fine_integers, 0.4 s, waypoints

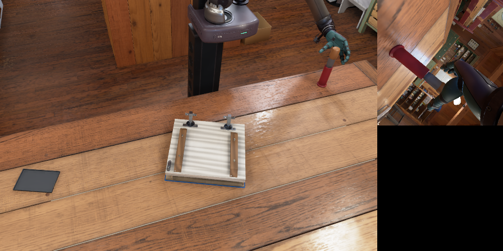R 329 485 161, 70 -70 -13, 67 71 -21, 96, tips 15 -12 123, 21 106 124, 4 106 125, -12 107 122, -27 101 104. Base. Camera 1365 -565 1087, -64 21 -74, 30 95 1
32867,48484,16088,4996,16870,-7346,9600,1510,-1236,12296,2108,10588,12414,402,10642,12538,-1208,10664,12174,-2742,10147,10376,0,0,0

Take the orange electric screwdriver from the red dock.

38067,43013,15091,5009,16862,-7345,9600,1475,-1276,12260,2138,10531,12412,446,10609,12522,-1203,10682,12169,-2825,10469,10163,-7,-27,-1
